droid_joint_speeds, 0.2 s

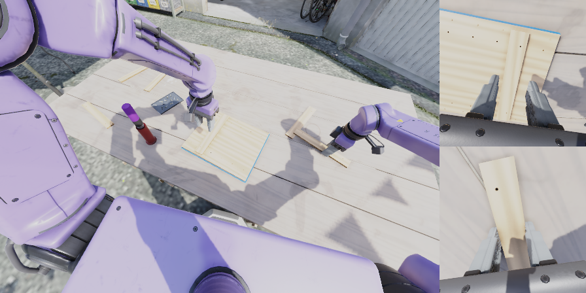R joints 118 60 44 94 81 80 123, 518 -371 776, 1 3 -100, -86 51 1, 37. L joints 160 -1 15 113 10 -54 15, 448 147 886, 0 -1 -100, 30 95 -1, 41. Torso joints 626. Base. Camera 116 15 1326, 49 11 -86, 22 -97 0

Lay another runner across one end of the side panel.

[0.00, -0.01, 0.00, 0.00, 0.00, 0.00, 0.01, 1.00, 0.00, 0.00, 0.00, 0.00, 0.00, 0.00, 0.00, 0.56, 0.000, 0.000, 0.000, 0.00]
